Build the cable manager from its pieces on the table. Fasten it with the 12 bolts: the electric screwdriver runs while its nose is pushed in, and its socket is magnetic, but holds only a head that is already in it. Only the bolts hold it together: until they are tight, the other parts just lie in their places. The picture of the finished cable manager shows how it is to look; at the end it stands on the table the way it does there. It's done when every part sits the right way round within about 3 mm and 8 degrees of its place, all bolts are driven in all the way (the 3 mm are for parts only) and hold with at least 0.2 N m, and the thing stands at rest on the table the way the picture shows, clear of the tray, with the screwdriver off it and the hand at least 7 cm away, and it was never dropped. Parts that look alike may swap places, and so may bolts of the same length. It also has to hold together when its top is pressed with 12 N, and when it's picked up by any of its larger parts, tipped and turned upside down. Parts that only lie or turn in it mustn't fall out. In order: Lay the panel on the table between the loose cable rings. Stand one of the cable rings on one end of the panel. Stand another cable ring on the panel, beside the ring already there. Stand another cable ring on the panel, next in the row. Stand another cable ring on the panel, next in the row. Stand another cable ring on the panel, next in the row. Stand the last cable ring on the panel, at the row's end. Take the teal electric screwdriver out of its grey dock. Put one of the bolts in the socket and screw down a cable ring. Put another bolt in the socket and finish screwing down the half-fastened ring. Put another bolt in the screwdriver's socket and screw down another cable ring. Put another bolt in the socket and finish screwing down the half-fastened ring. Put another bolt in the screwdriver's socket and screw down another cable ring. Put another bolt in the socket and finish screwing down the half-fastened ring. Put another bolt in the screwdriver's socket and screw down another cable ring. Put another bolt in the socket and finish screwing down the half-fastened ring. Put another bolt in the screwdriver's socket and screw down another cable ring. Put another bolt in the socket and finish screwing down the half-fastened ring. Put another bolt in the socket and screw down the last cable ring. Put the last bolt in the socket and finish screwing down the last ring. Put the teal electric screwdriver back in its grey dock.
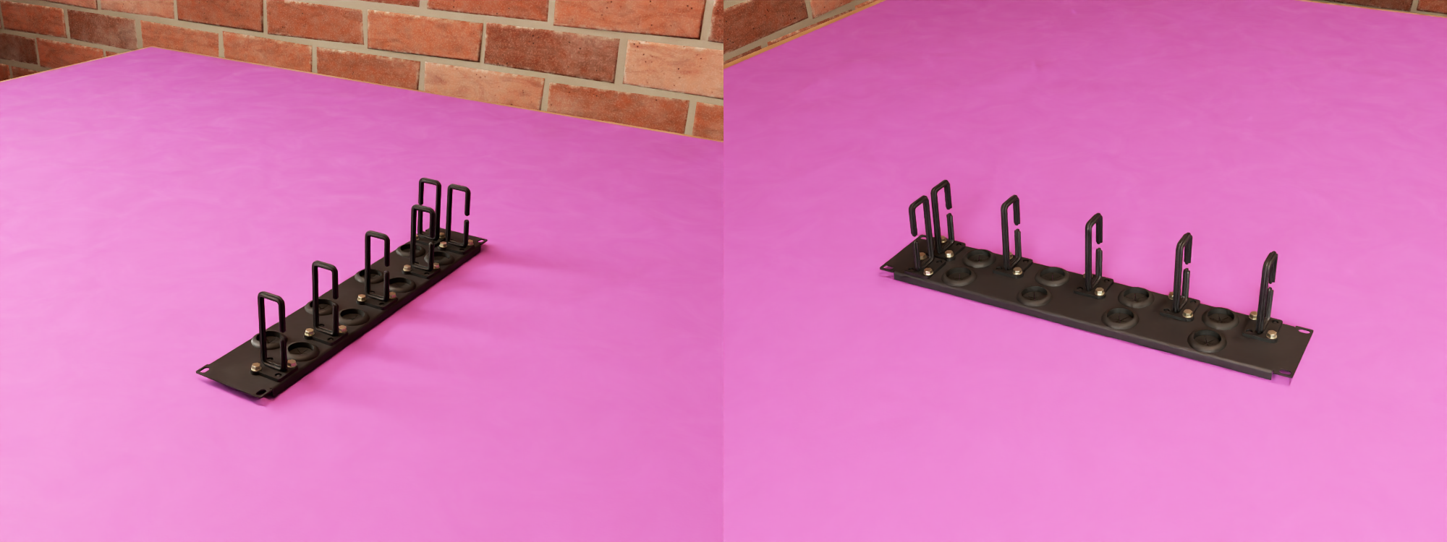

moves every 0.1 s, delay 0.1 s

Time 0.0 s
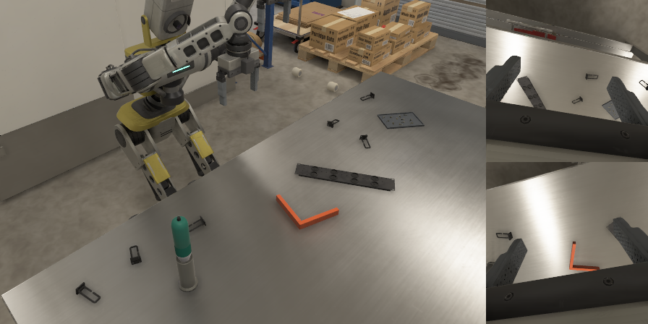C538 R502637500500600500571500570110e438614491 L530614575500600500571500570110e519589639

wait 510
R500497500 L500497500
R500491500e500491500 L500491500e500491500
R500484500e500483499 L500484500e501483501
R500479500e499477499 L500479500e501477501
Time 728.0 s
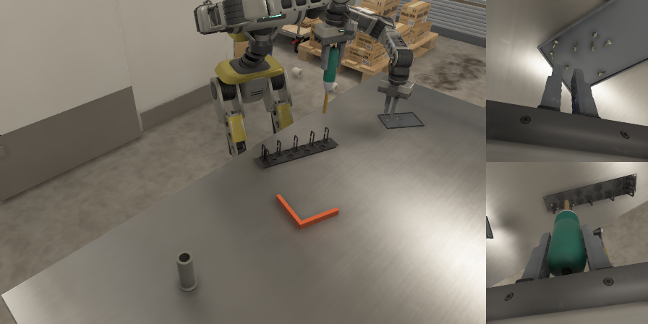C538 R569626523501600500409501459036e501590540 L644697575500600500581500441013e645643648

L500514500500499500500
L501513499
L500510499
L500506500
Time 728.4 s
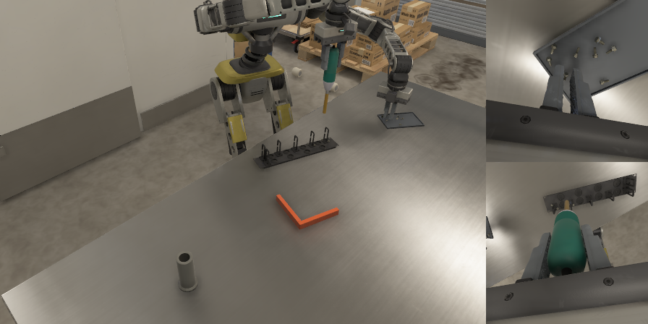C538 R569626523501600500409500459036e501590540 L644702575500600500582500442010e644644648

L500504501
hold
L501501500
hold
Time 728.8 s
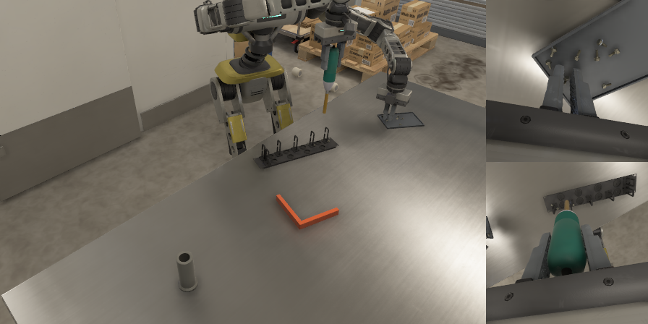C538 R569626523501600500409500459036e501590540 L644704575500600500582500442010e644645648

L500500500
L499500500500500500490
hold
hold
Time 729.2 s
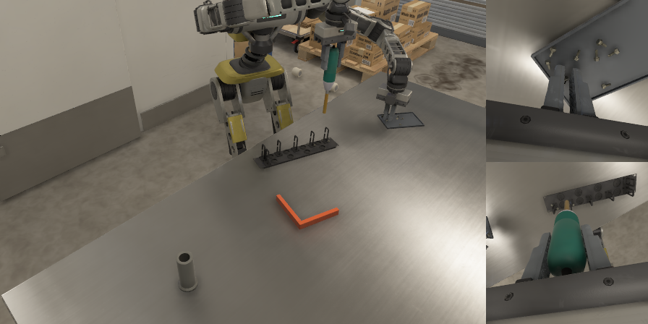C538 R569626523501600500409500459036e501590540 L644704575500600500582500442006e644645648

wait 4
L501500500
L503500499
L505500499
L506500498
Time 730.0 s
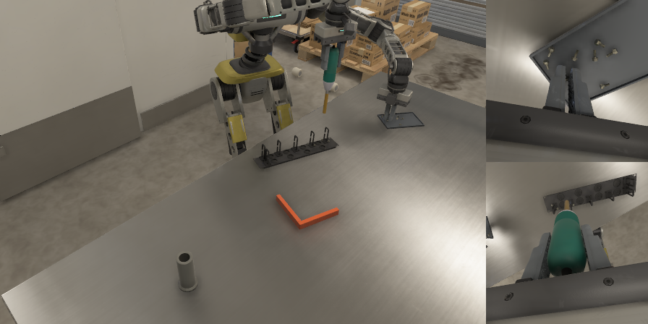C538 R569626523501600500409501459036e501590540 L645704575500600500582500442006e644645647

L507500498
L507500498
L505500498
L504501499
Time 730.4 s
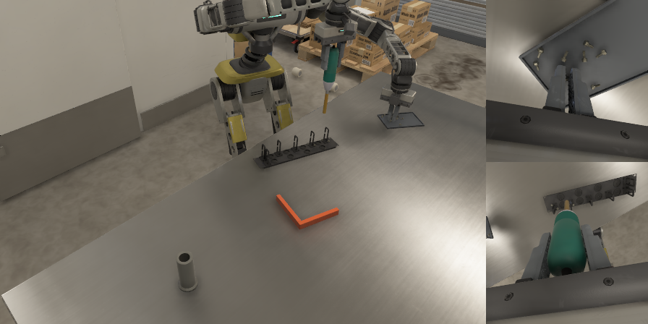C538 R569626523501600500409500459036e501590540 L648704574500600500582500442006e644645646

hold
L500501500500500500514
L500501500500500500503
hold
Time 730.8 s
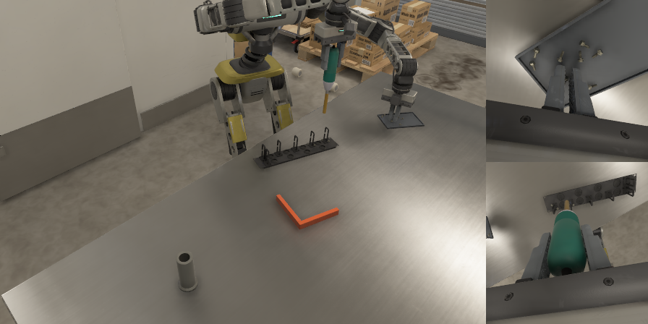C538 R569626523501600500409501459036e501590540 L648704574500600500582500442020e644645646

L498500498
L496500496
L495500493
L494499491
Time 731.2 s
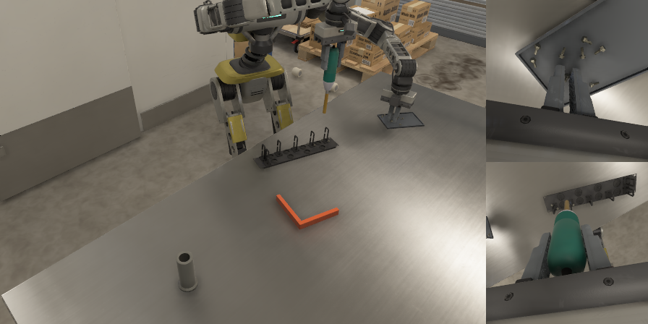C538 R569626523501600500409500459036e501590540 L647705573500600500582500442008e644646645

L494499492
L496499495
L498500498
hold
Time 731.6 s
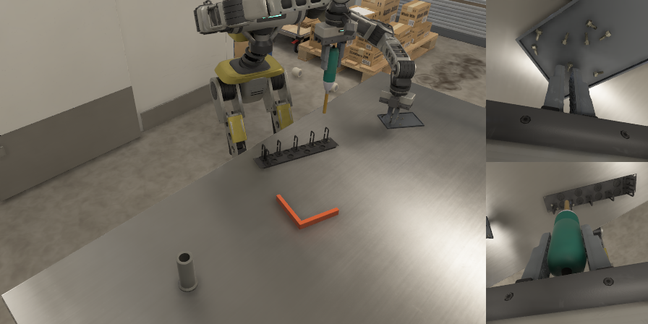C538 R569626523501600500409500459036e501590540 L645704570500600500582500442008e643647642

hold
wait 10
L500500500500500500503
L501501501500500500503
L501502501500500500497
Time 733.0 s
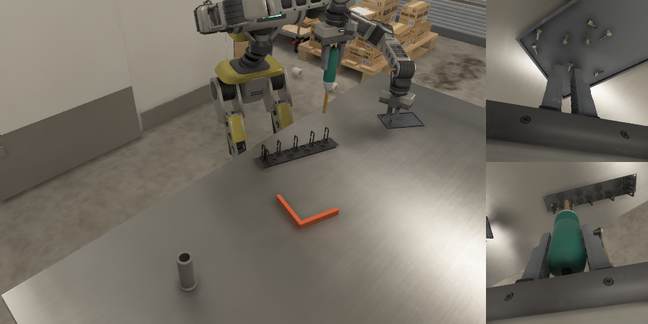C538 R569626523501600500409500459036e501590540 L645705570500600500582500442011e643647642

hold
L501501501500500500495
R500499500
hold
L501501501
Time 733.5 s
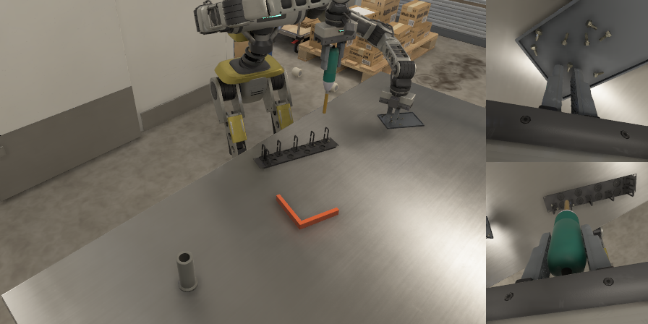C538 R569626523501600500409501459036e501590540 L645705570500600500582500442010e643647642

hold
L500501501500500500495
hold
hold
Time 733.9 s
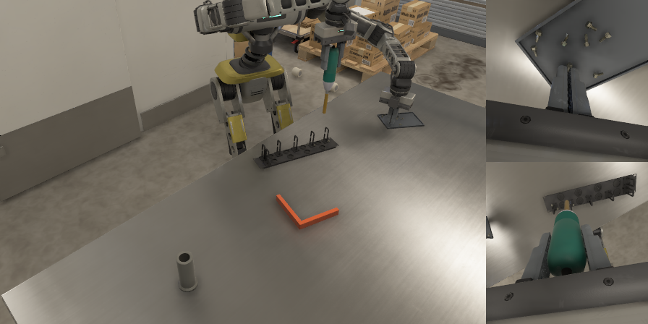C538 R569626523501600500409501459036e501590540 L645705570500600500582500442002e643647642

hold
hold
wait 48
L500498500
R500499501 L500494500
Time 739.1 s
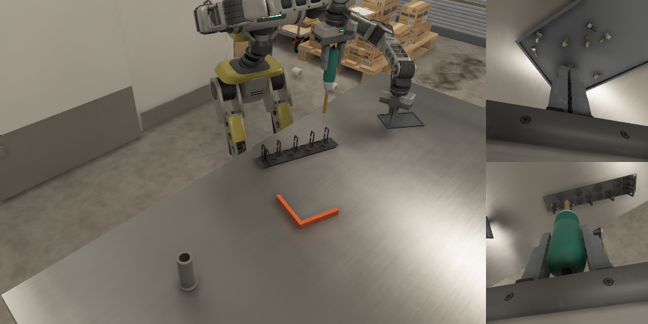C538 R569626523501600500409501459036e501590540 L645705570500600500582500442002e643647643

R500499502 L497489498499504501500
L492485495498512503500
L485485490495521506500
L478489485493529509500
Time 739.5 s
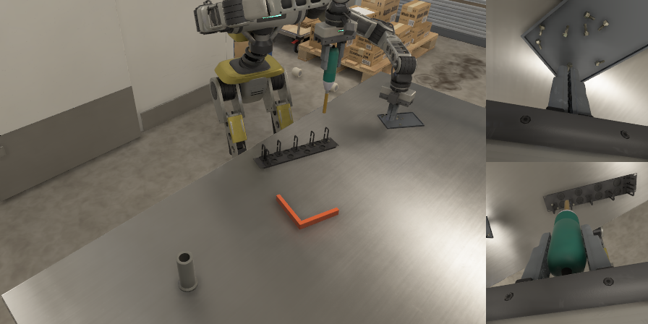C538 R569626524501600500409500459036e501590540 L643700569497600498574501433002e644646642

L474492483491535510500
L473491482489536509500
L473490482486536509500
L473491482485536508500
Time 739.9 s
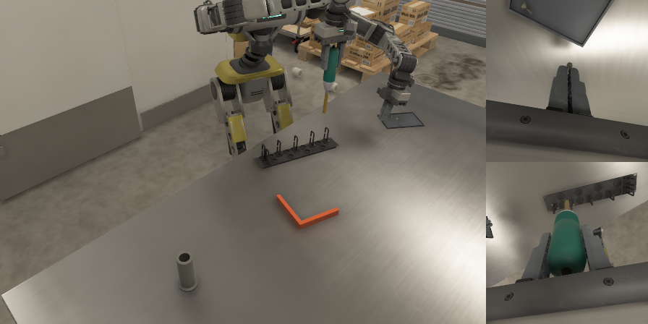C538 R569626524501600500409500459036e501590540 L632696561479597489531496405002e643646640

L472492483483535507500
L471491483481535506500
L472490483480534505500
L472490482479533505500
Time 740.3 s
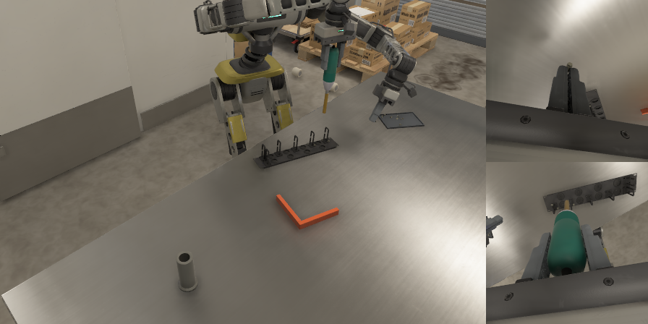C538 R569626524501600500409500459036e501590540 L619692554461590480480471407002e642649637

L473491482477532504500
L473491482476531503500
L473491482474530502500
L474491482473529502500
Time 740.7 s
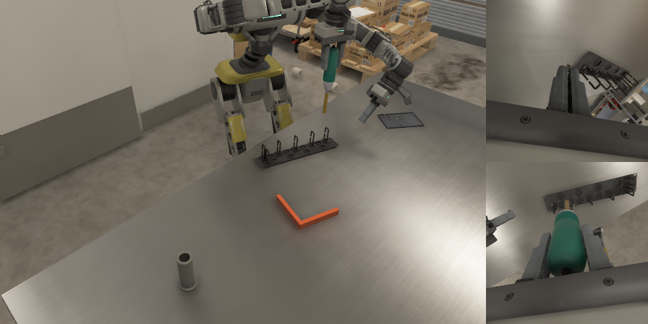C538 R569626524501600500409500459036e501590540 L607687545445579473444441441002e639652633

L475490483471528501500
L474490484470526500500
L473491485469524500500
L472491484468523500500
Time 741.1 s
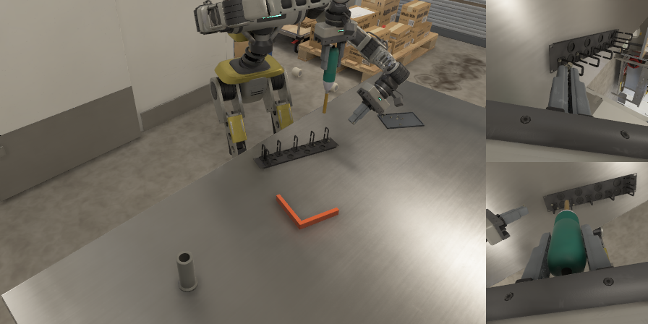C538 R569626524501600500409500459036e501590540 L596683538432565467432427497002e635657628

L472491484467522499500
L473490485465520498500
L474490485464518497500
L473491484464517497500
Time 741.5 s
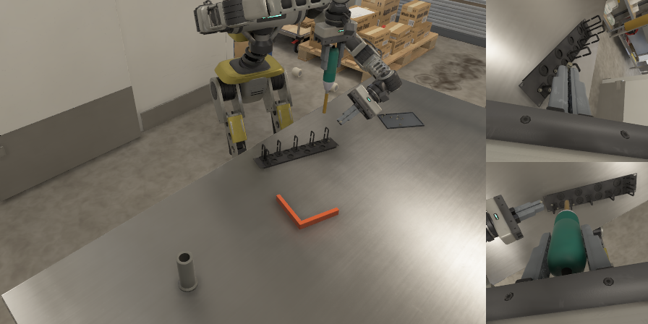C538 R569626524501600500409500459036e501590540 L584679531421548461439442554002e629663624

L473491482464515497500
L475491482464513497500
L479492485468510497500
L485494490477507498500
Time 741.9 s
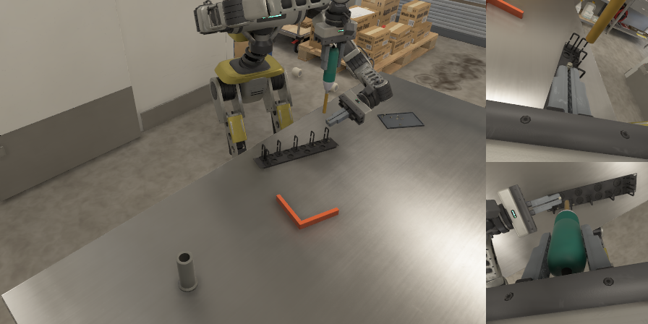C538 R569626524501600500409500459036e501590540 L573675524414530458452483586002e620669619

L491495494486504499500
hold
hold
hold
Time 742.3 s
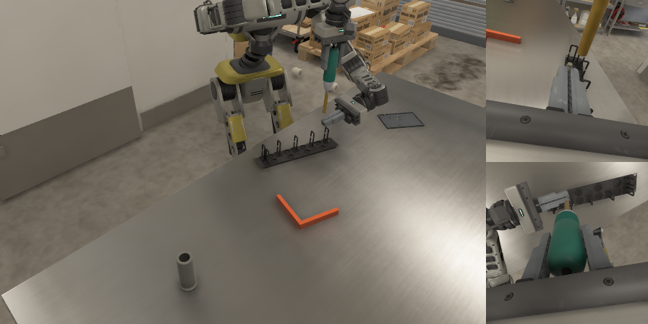C538 R569626524501600500409500459036e501590540 L569674521412524458457500590002e616671616

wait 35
R500499500
R500500499
R500503498
R500505497
R500506496
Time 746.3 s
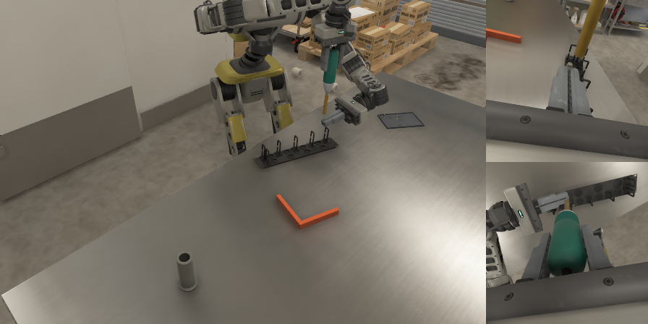C538 R569627523501600500409500459036e501590540 L569674521412524458457499590002e616671616

R500506497
R499505498 L500499500
R499504499
R500503499
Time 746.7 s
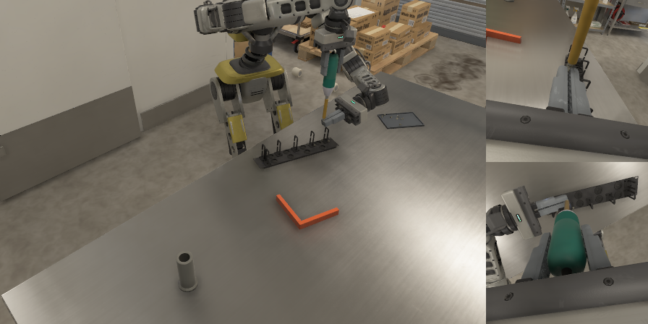C538 R569630522501600500409501459036e501592539 L569674521412524458457499590002e616671616

R500502499
R500502500 L500500500499500500500
R499503501
R499505501
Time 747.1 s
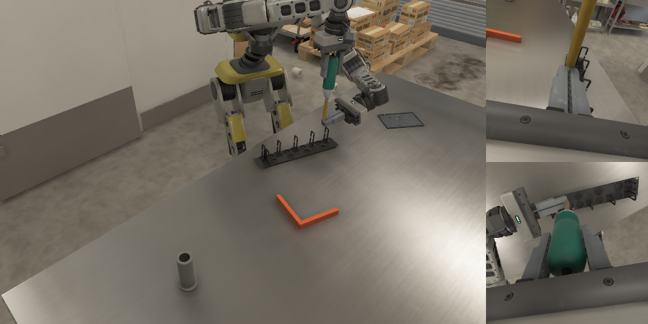C538 R569631522501600500409500459036e501593539 L569674521412524458457500590002e616671616

R499505500
R500505500
R500504501 L500496499498500503500
L500496499497500507500
